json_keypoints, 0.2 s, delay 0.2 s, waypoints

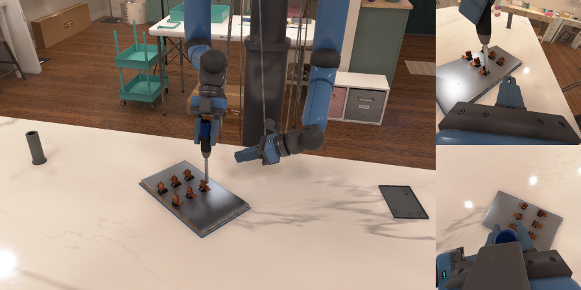R 462 -92 189, 51 2 -86, 0 -100 -2, 35. L 381 -6 99, 1 -91 -42, -100 -1 0, 3. Camera 1369 166 747, -83 -20 -52, -24 97 0
{"right": {"points": [399.8, -94.0, 291.9, 461.4, -64.7, 189.4, 461.6, -119.7, 188.6]}, "left": {"points": [379.6, 103.2, 148.6, 369.4, -6.0, 98.5, 392.0, -5.7, 98.5]}}

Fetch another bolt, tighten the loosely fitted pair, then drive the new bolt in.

{"right": {"points": [383.0, -76.4, 349.1, 443.9, -64.8, 245.9, 443.9, -85.2, 245.6]}, "left": {"points": [379.1, 103.4, 148.0, 367.8, -5.8, 97.9, 392.7, -5.6, 97.9]}}
